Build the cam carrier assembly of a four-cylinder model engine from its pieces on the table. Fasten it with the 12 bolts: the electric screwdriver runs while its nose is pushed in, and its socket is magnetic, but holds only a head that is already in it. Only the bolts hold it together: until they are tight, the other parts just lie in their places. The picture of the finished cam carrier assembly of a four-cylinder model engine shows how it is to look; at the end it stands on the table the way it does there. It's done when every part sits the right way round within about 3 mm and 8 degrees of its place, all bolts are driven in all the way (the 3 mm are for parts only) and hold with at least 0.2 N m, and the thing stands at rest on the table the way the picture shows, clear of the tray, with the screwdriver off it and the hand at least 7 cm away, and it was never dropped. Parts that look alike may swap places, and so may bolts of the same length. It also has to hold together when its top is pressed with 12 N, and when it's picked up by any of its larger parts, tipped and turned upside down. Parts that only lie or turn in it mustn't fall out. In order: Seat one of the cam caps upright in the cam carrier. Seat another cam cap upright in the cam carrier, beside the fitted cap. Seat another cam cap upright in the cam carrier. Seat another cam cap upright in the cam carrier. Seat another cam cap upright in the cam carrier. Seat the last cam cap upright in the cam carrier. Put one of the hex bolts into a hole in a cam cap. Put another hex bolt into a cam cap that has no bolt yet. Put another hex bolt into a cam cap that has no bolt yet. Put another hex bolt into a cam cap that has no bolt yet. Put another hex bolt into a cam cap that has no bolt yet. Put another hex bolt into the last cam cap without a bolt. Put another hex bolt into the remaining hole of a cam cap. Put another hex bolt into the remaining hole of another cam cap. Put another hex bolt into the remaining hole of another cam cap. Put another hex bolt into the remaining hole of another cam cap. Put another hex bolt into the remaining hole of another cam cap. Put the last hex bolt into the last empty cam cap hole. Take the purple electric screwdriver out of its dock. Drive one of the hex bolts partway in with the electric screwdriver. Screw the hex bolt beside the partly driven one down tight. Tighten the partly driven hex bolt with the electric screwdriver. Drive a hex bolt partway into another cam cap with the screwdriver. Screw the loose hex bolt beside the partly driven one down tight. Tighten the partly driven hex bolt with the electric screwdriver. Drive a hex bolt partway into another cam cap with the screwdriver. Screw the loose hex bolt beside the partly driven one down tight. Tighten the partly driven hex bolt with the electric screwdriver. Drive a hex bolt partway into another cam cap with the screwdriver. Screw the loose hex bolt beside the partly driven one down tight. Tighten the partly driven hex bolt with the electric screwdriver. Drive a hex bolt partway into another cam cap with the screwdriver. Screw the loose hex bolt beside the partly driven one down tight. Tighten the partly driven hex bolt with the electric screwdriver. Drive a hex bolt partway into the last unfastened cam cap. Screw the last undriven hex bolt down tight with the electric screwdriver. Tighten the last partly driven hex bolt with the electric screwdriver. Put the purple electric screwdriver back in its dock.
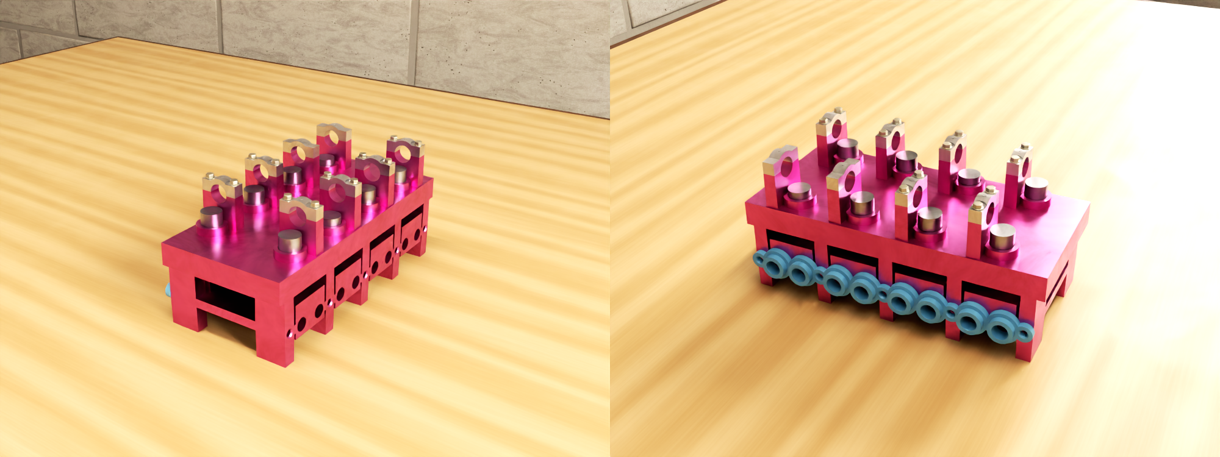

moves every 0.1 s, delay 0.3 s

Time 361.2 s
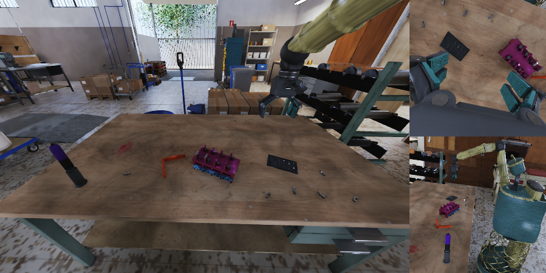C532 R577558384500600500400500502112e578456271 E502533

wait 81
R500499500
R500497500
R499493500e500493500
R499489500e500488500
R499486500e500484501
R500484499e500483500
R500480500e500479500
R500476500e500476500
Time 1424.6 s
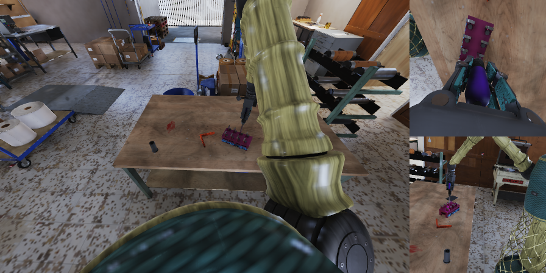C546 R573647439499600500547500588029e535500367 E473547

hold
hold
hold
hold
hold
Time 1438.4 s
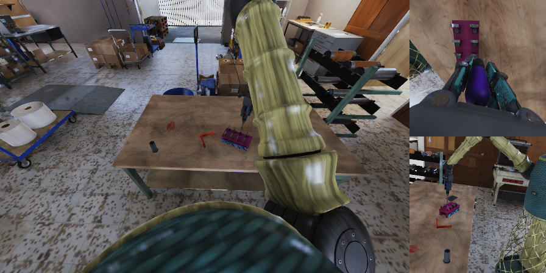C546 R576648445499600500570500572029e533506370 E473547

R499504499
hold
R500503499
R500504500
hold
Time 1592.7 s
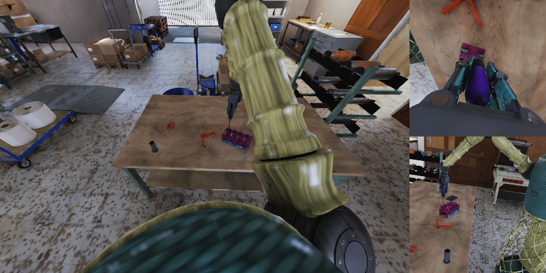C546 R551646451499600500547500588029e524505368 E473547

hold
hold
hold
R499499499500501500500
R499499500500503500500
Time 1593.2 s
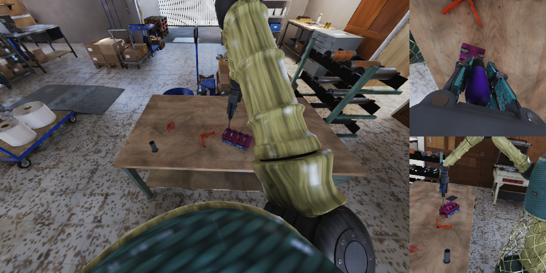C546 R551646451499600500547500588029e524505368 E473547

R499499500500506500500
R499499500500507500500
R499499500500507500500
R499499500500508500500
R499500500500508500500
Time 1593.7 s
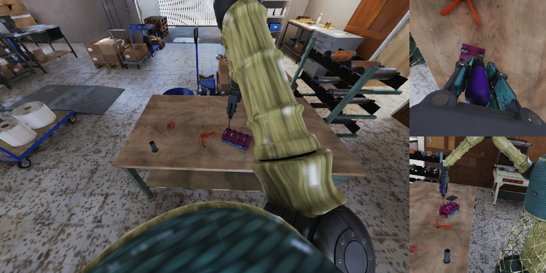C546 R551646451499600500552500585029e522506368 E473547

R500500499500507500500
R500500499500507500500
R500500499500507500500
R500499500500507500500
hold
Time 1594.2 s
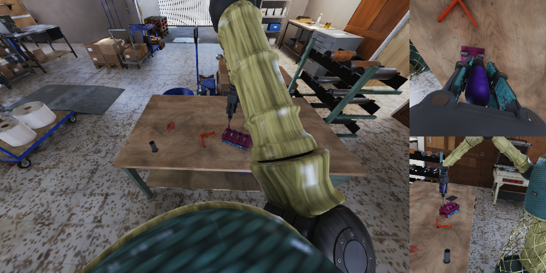C546 R551646451499600500563501577029e520507368 E473547

hold
hold
hold
hold
hold
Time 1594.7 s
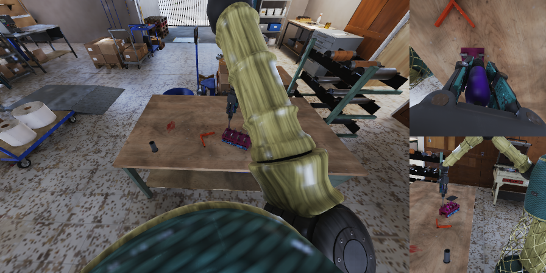C546 R551647451499600500569501572029e519508368 E473547

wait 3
R500497499
R500495499
hold
hold
R499499500
R499500500
hold
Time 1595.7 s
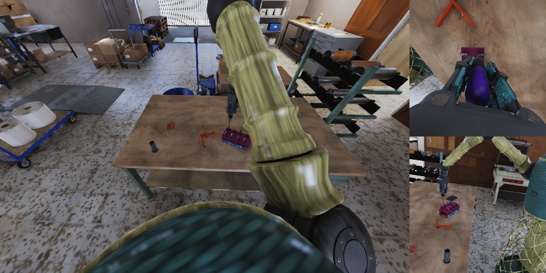C546 R551646451499600500569501572029e519507368 E473547

R500500499
hold
R499499499
hold
hold
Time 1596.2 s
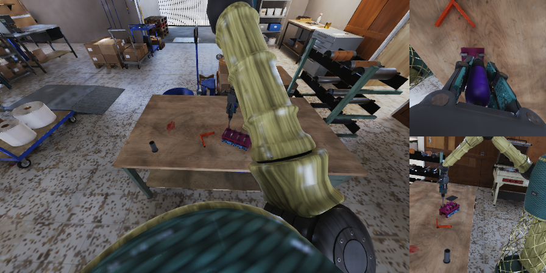C546 R551647452499600500569501572029e519508368 E473547

R500499499
hold
hold
hold
hold
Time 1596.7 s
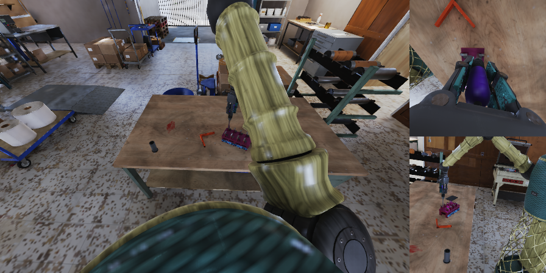C546 R551647452499600500569501572029e519508368 E473547

hold
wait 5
R500498500
R500496500
R500495500
hold
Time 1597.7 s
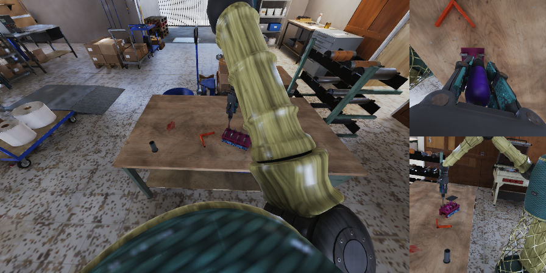C546 R551647452499600500569501572029e519508368 E473547

R499498499
hold
R500500499
R500500500
R500500499
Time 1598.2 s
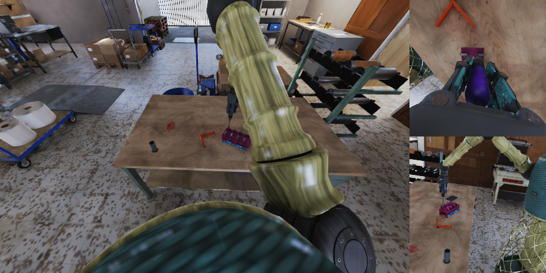C546 R551646452499600500569501572029e519507368 E473547

hold
R499500499
hold
hold
hold
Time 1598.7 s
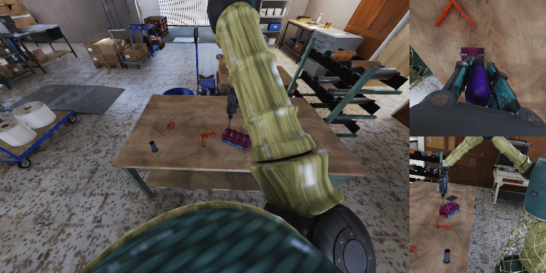C546 R551647452499600500569501572029e519508368 E473547

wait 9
R500498499
R500496499
R500494499
hold
R499498499
R500500499
R500501500
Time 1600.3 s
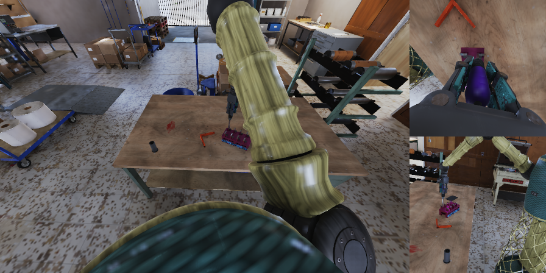C546 R551646452499600500569501572029e519507368 E473547

hold
hold
R500499499
hold
R500500499
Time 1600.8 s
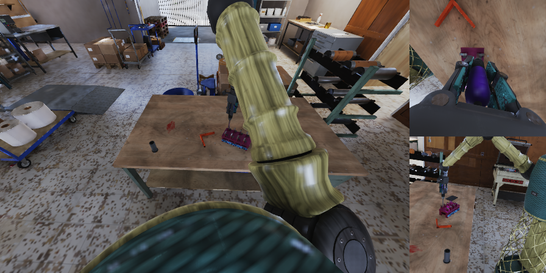C546 R551647452499600500569501572029e519508368 E473547

hold
R499500499
hold
hold
hold
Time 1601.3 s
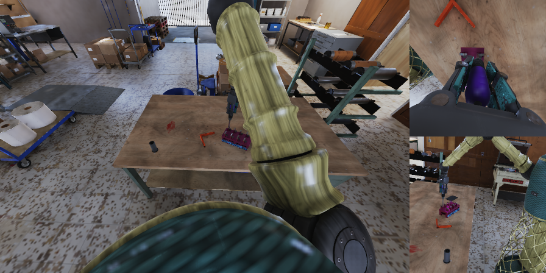C546 R551647452499600500569501572029e519508369 E473547

R500500499
hold
hold
hold
hold
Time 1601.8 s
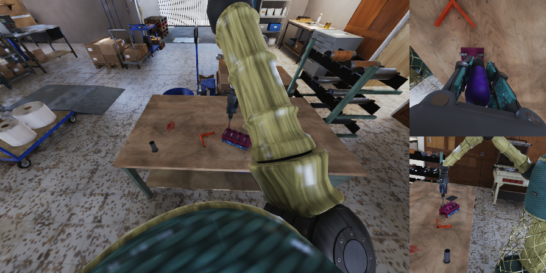C546 R551647451499600501569500572029e519508368 E473547

hold
hold
R499498500
R499496500
R499495500
hold
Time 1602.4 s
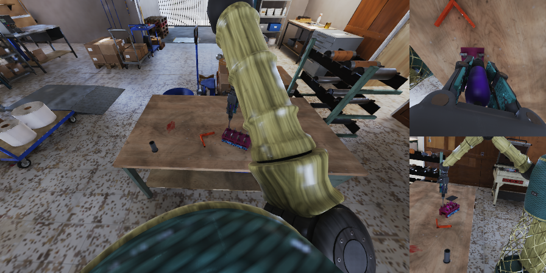C546 R551647451499600500569501572029e519508368 E473547

R499498499
R500500500
hold
R500500500
R499499499
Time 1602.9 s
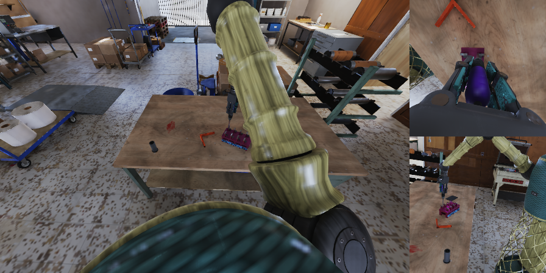C546 R551646452499600500569501572029e519508368 E473547

hold
R499499499
hold
hold
hold
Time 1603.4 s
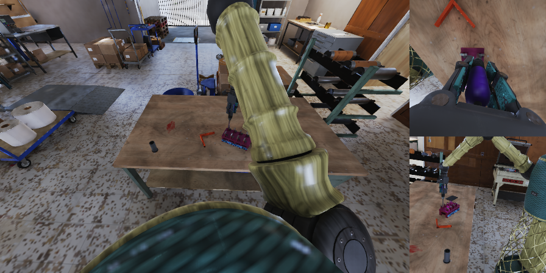C546 R551647452499600500569501572029e519508368 E473547

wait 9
R500497499
R500495499
R500495499
hold
R500499500
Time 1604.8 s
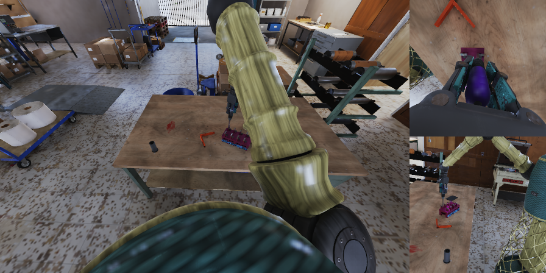C546 R551646452499600500569501572029e519508368 E473547

R500500500
hold
hold
R499499499
R499500500
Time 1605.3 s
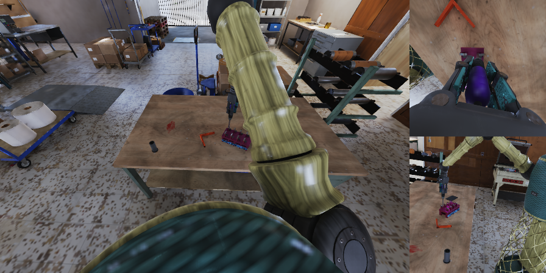C546 R551646452499600500569501572029e519508368 E473547

hold
hold
hold
hold
hold
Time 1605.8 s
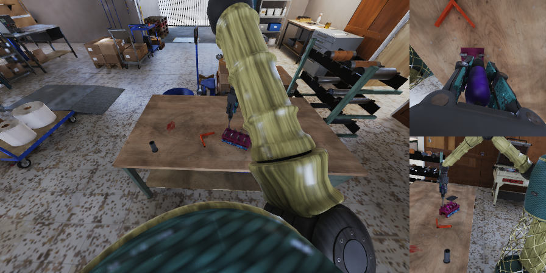C546 R551647452499600500569501572029e519508369 E473547

hold
hold
hold
hold
hold
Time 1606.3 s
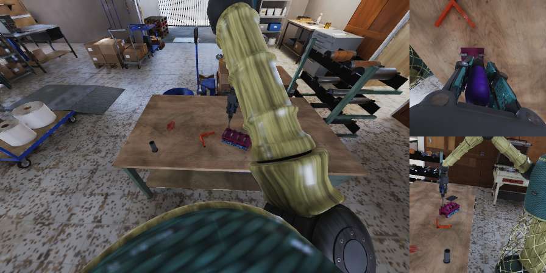C546 R551647452499600500569501572029e519508369 E473547

hold
hold
hold
R500498499
R500496498
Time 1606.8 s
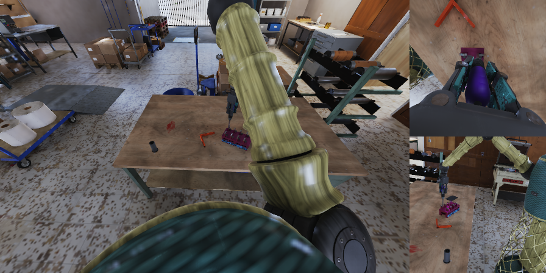C546 R551647452498600500569501572029e519508369 E473547

R500495498
R499496498
hold
R499499499
R499500499
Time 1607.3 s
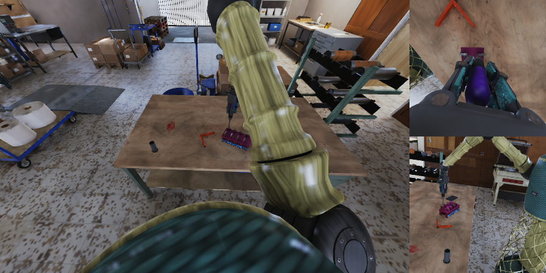C546 R551646451499600500569501572029e519507368 E473547

hold
R500499499
R500499500
R500500500
hold
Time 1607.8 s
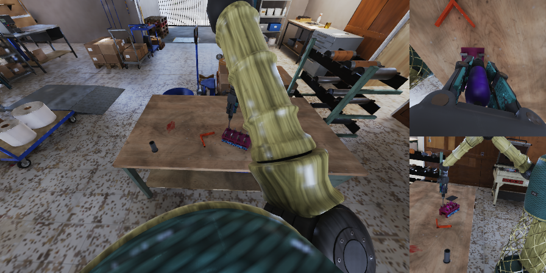C546 R551646451499600500569501572029e519507368 E473547

hold
hold
hold
hold
hold
hold
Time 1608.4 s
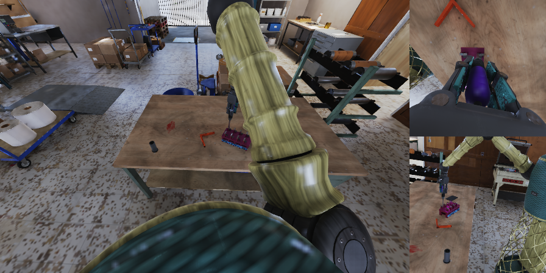C546 R551647451499600500569501572029e519508368 E473547

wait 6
R499496499
R499495499
hold
hold
R499499500
R499500500
hold
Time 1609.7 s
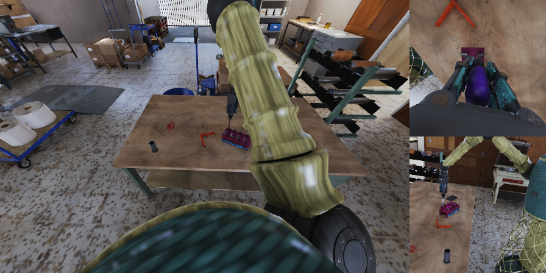C546 R551646451499600500569501572029e519507368 E473547

R500500499
hold
R499500499
R499499499
hold
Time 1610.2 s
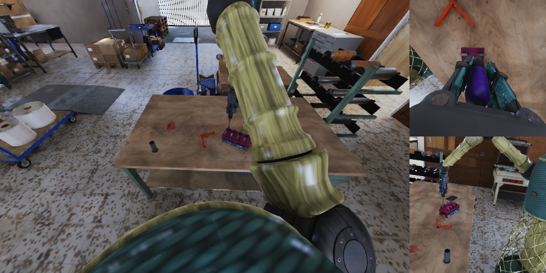C546 R551647451499600500569501572029e519508368 E473547

hold
hold
hold
hold
hold
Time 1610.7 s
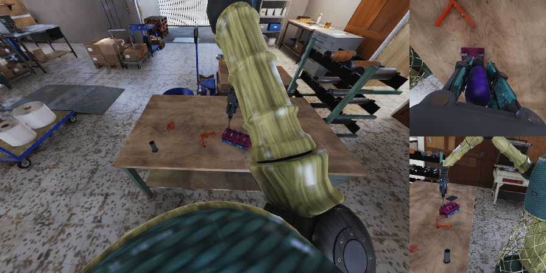C546 R551647451499600500569501572029e519508368 E473547

hold
hold
hold
hold
hold
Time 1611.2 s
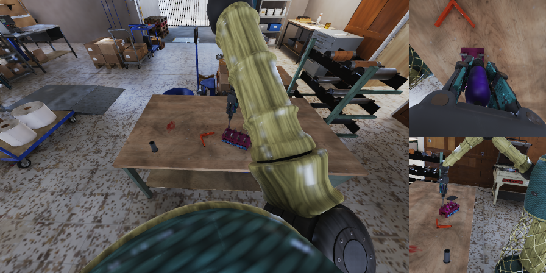C546 R551647451499600500569501572029e519508368 E473547

hold
hold
hold
hold
hold
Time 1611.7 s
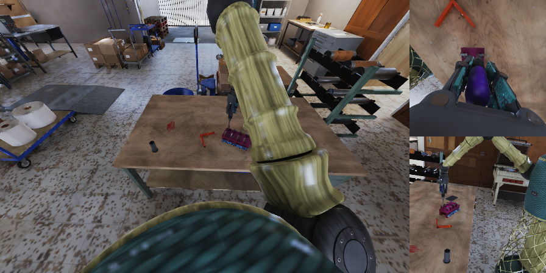C546 R551647451499600500569501572029e519508368 E473547

hold
hold
hold
hold
hold
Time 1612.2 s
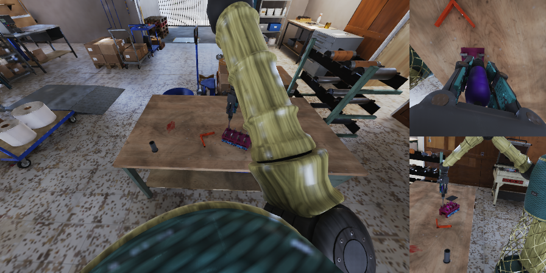C546 R551647451499600500569501572029e519508368 E473547

hold
hold
hold
hold
hold
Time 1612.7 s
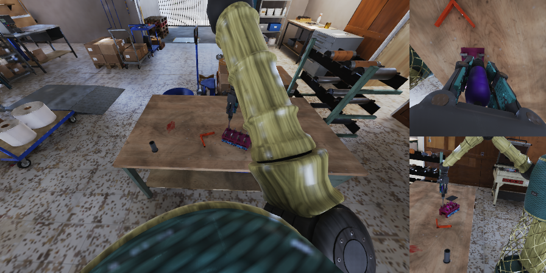C546 R551647451499600500569501572029e519508368 E473547

hold
hold
hold
hold
hold
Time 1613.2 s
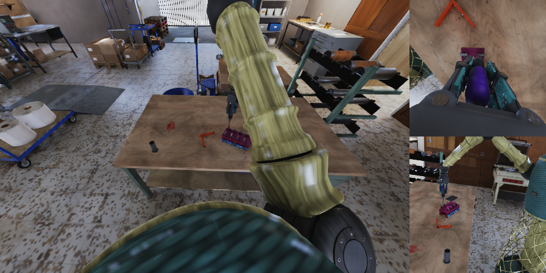C546 R551647451499600500569501572029e519508368 E473547

hold
hold
hold
hold
hold
